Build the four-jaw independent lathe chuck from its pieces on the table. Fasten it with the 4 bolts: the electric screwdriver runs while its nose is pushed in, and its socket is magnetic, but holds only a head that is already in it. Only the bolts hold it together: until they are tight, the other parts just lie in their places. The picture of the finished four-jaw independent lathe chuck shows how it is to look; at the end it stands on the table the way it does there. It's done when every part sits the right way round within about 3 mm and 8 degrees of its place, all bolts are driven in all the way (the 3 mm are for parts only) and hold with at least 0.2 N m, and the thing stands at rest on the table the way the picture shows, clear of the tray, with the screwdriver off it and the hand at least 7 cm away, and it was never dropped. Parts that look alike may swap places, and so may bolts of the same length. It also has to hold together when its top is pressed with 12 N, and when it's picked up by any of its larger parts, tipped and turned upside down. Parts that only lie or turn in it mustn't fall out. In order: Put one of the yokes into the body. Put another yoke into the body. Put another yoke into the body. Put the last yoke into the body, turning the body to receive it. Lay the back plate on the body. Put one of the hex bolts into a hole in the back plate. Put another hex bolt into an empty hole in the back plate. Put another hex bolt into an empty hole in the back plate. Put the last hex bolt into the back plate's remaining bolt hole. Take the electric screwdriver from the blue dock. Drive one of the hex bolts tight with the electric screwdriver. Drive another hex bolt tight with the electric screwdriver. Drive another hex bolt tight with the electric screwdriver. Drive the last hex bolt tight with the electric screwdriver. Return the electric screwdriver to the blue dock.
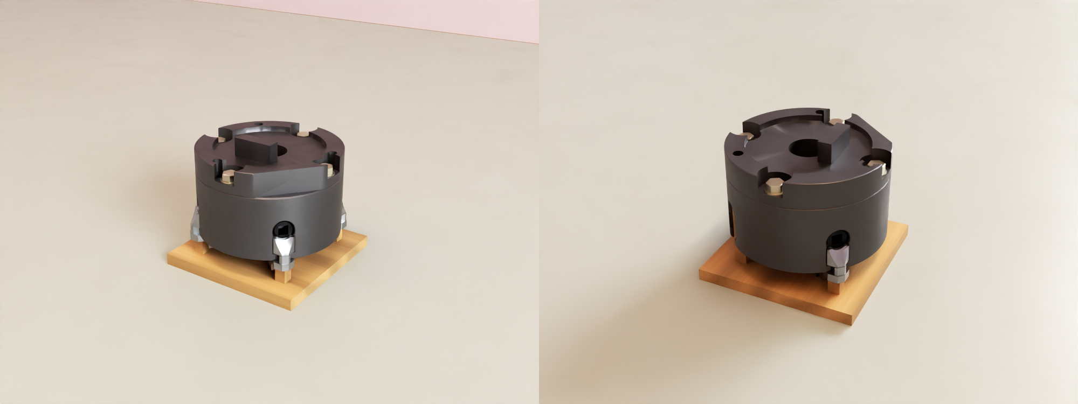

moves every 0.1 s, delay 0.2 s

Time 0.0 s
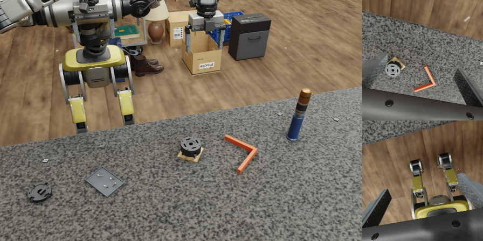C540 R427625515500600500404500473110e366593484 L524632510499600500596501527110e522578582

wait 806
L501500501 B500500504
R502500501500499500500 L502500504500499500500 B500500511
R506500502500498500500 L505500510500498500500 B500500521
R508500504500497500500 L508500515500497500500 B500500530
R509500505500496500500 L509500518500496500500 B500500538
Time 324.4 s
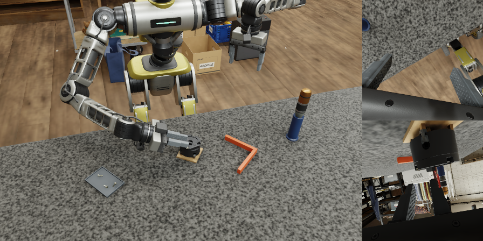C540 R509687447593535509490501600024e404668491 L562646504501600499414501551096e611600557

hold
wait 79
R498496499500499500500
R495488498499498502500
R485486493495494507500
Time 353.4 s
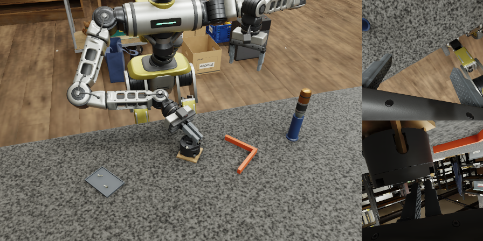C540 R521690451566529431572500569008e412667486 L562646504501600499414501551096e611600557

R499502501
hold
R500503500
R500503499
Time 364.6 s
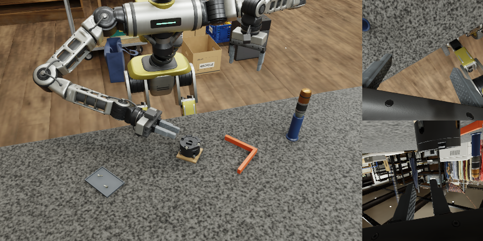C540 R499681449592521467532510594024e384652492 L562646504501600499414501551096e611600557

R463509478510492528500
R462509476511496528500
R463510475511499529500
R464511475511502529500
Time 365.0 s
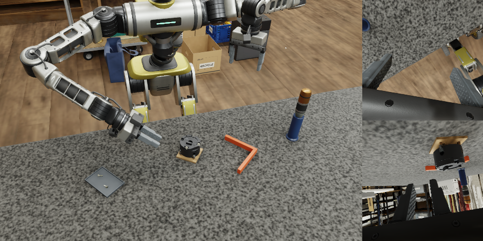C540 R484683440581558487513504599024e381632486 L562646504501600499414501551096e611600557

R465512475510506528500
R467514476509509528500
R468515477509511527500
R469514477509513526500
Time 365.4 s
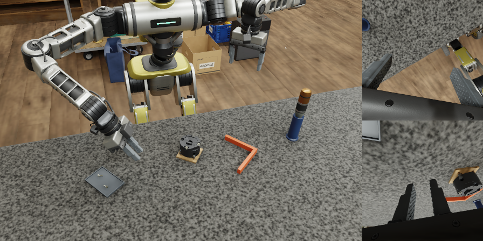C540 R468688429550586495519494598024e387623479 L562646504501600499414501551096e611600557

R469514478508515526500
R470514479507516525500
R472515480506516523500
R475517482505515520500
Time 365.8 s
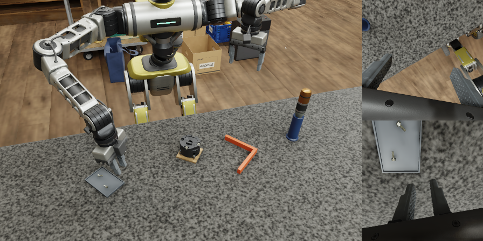C540 R454694420514599501541493591024e399619472 L562646504501600499414501551096e611600557

R483518488503511514500
R493519496501505507500
R499515500500501502500
R501508501
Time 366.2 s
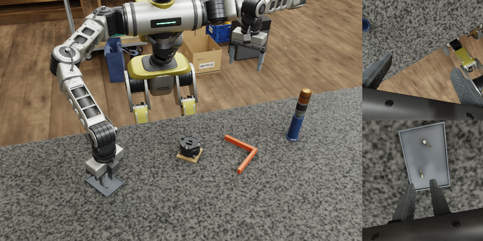C540 R444701413490599508559500581024e414621467 L562646504501600499414501551096e611600557

hold
hold
hold
R500500500
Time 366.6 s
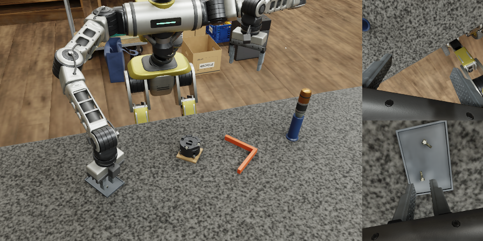C540 R444704413489599508559501581024e415624467 L562646504501600499414501551096e611600557

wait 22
R500502500500500500491
R499508500
R499513500500500500494
R499513500
R500510501
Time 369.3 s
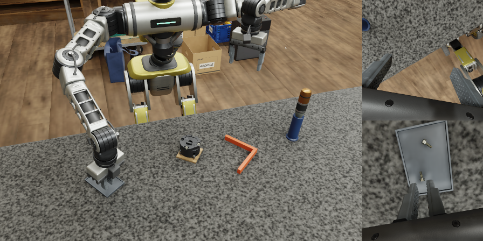C540 R444706413489599507559500581013e416625467 L562646504501600499414501551096e611600557

R500505500500501500500
hold
hold
R500501500500500500487
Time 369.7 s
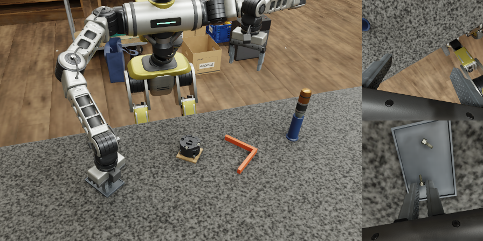C540 R444709414489599508560500580013e417627467 L562646505501600499414501551096e611600557

hold
hold
hold
hold
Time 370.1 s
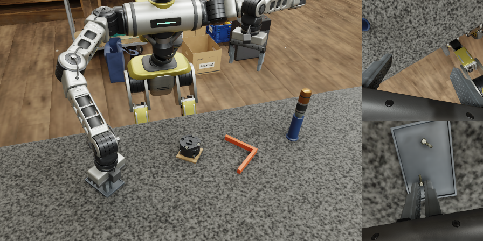C540 R444709413489599508560500580008e417627467 L562646504501600499414501551096e611600557

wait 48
R499498500
R499489500
R505479503499498497500
R519474511498495491500
R531475520497492485500
R539477526495489480500
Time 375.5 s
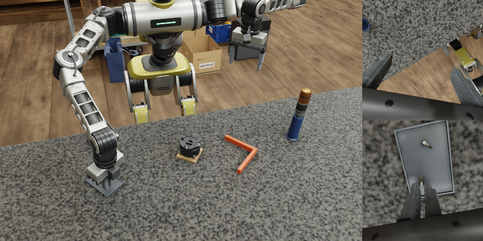C540 R446703415492599506558499581008e411622468 L562646504501600499414501551096e611600557

R543479529494487478500
R544482532494487477500e473497512
R544484533495487476500
R546485533495487476500
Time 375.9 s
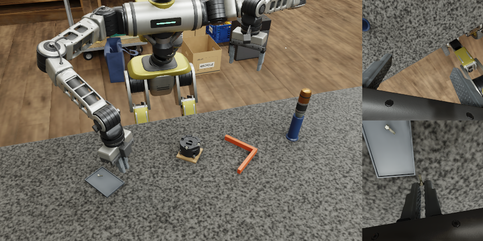C540 R463693426520598499542492590008e398619472 L562646504501600499414501551096e611600557

R547486533494486476500
R547488535494486476500
R546491537494487476500
R544492537494487476500
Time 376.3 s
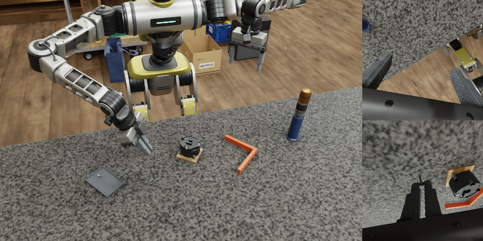C540 R482687440552585499520490597008e392623476 L562646504501600499414501551096e611600557

R543493536494487476500e501522502
R540495533494487478500
R533500527495490482500
R520507515497494489500
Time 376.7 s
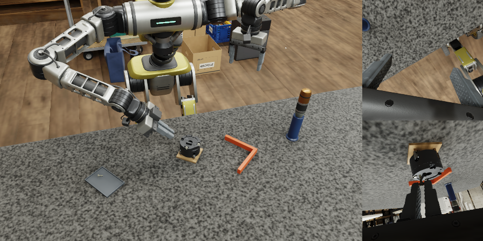C540 R499684454575566503500494600008e392630477 L562646504501600499414501551096e611600557

R509512506499497495500
R502508502
hold
hold
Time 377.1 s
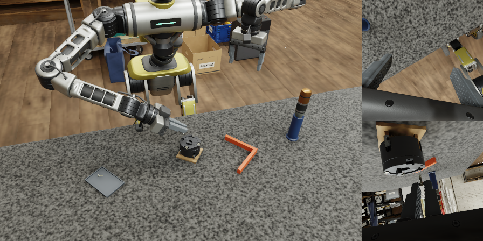C540 R508686461585552509489500599008e395640478 L562646504501600499414501551096e611600557

hold
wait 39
R503500500
R509501500
R516502501
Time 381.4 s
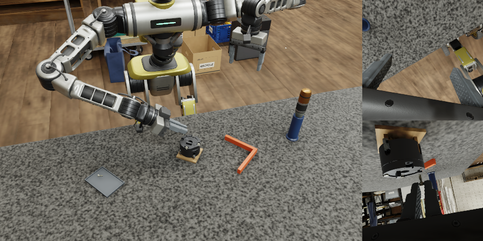C540 R508687462585551509489500599008e395640478 L562646504501600499414501551096e611600557

R519503502
R518505503
R511509502
R504511501
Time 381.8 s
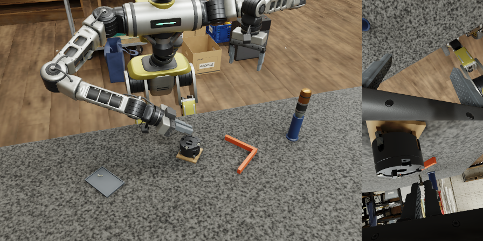C540 R514687462585551509489500599008e400640475 L562646504501600499414501551096e611600557

R500508500
R500504499
R500503500
R500503501
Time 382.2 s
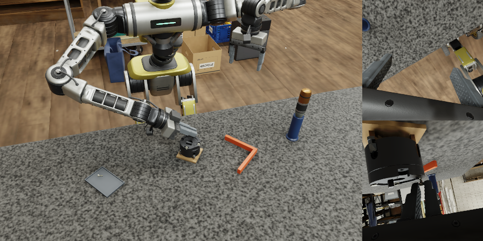C540 R517691462585551509489500599008e403643475 L562646504501600499414501551096e611600557

R501502502
hold
R501501501
R502500501
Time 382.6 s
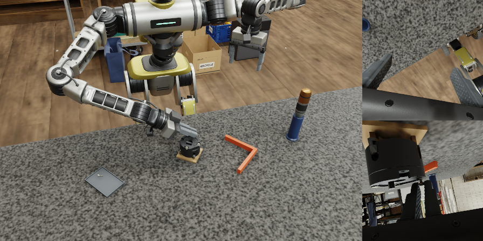C540 R517692463585551509489500599008e403643475 L562646504501600499414501551096e611600557

R502500501500500499500
R502500502500500496500
R501500501501500492500
R500500501502500489500
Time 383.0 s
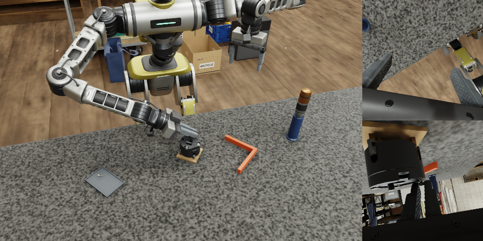C540 R517692463585551509490501599008e403643475 L562646504501600499414501551096e611600557

R499500501502500488500
R499501500501500490500
R499501500501500494500
hold
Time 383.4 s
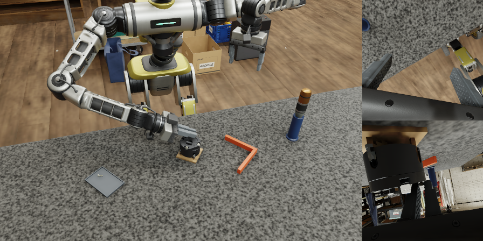C540 R517692463592539509490500599008e400653481 L562646504501600499414501551096e611600557

hold
hold
hold
R500500500500500500515
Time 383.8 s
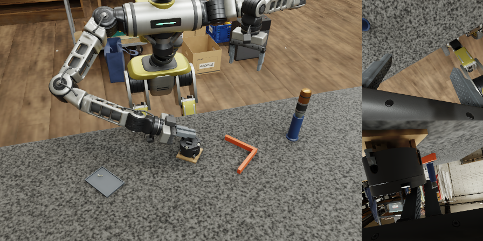C540 R517692462593534509490500599008e400657484 L562646504501600499414501551096e611600557

R500500500500500500503
R500498500
R499492501
R496488500
R489488498
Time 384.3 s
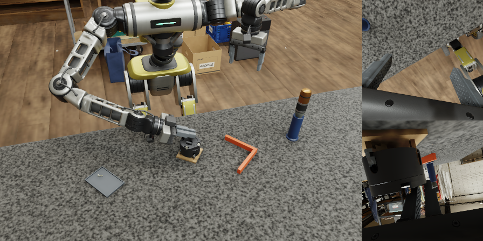C540 R517692463593534509490500600008e399656483 L562646504501600499414501551096e611600557

R484492498
R485496498
R490498499500500500513
hold
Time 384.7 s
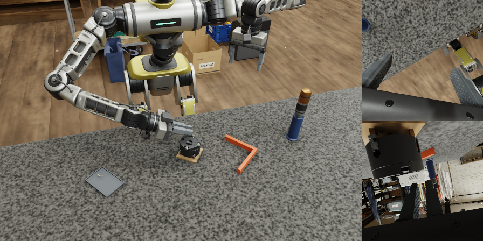C540 R513687462593534509490500600011e396654484 L562646504501600499414501551096e611600557

hold
hold
hold
hold
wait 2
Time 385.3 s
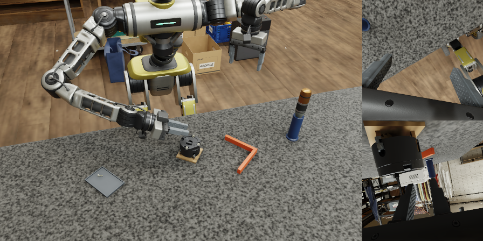C540 R510687462593534509490500600024e394653485 L562646504501600499414501551096e611600557

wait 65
R499499500
R498492499501502499500
R496484497503505497500
R490485493507512494500
R483490489512519491500
R479492485515524490500
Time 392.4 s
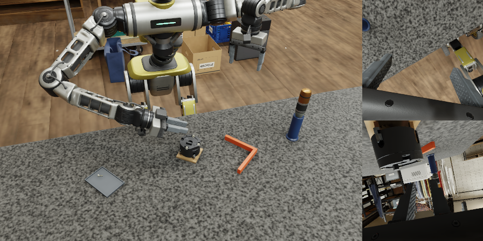C540 R508682460595530502499495600024e390652487 L562646504501600499414501551096e611600557

R477493483515526490500
R475494482515526490500
R474495482516526490500
R475495482516526492500
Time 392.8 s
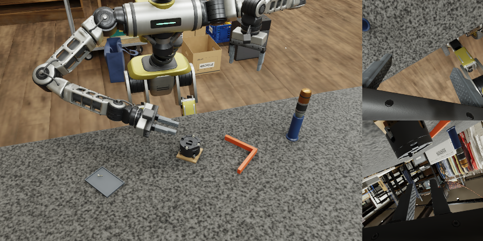C540 R499679454595519476528475592024e383653494 L562646504501600499414501551096e611600557

R475497483516526493500
R475498484516527493500e493497508
R475501485517527494500
R474502484517526495500
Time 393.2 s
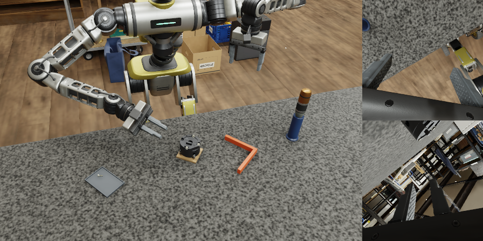C540 R488678447582518445555450566024e377652500 L562646504501600499414501551096e611600557

R473503484517526495500
R473503485518526496500
R474503486519525497500
R473505486519525497500
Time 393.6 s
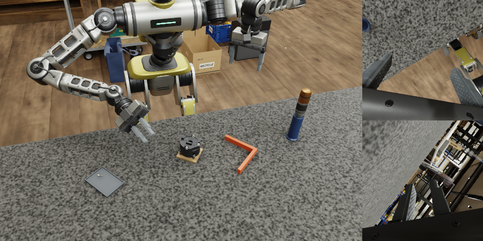C540 R475679439554532422570431520024e376651501 L562646504501600499414501551096e611600557

R472508487520525497500
R472509489521524498500
R472510491521524498500
R472511492522523498500
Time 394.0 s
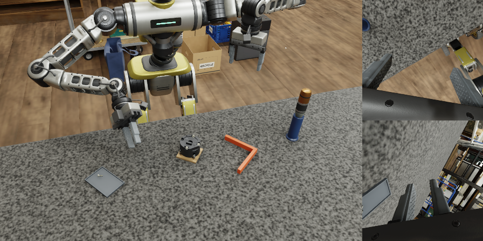C540 R463682434527554420565429474024e379651497 L562646504501600499414501551096e611600557

R472513491523522499500
R473514491524521499500
R474515492524521499500
R473514493525520499500
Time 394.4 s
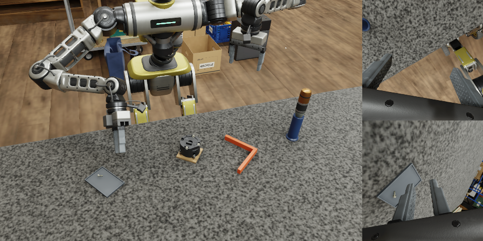C540 R451687430505578438548444433024e382650493 L562646504501600499414501551096e611600557

R474514493526518499500
R475513494527516499500
R476513495527515499500
R477514496526514498500
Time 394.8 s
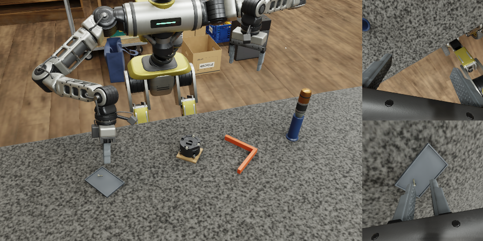C540 R440693427493596472525475406024e387649487 L562646504501600499414501551096e611600557

R479515496523511498500
R487517498515506499500
R495517500506503500500
R499512501
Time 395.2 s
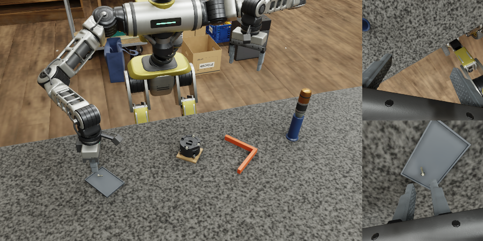C540 R432699426494600504510505401024e393649483 L562646504501600499414501551096e611600557

hold
hold
hold
hold
